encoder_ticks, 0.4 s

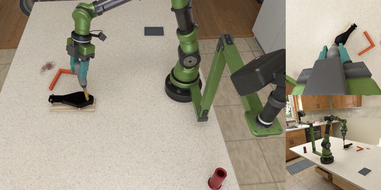R joints 4 11 10 99 -4 66 -67, 437 84 232, 23 25 -94, 74 -67 0, 38. Camera 249 765 891, -5 -64 -77, -100 8 0
2099,2175,2164,3171,2000,2796,1290,38

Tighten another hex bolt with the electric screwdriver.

2099,2181,2164,3185,2008,2774,1291,29
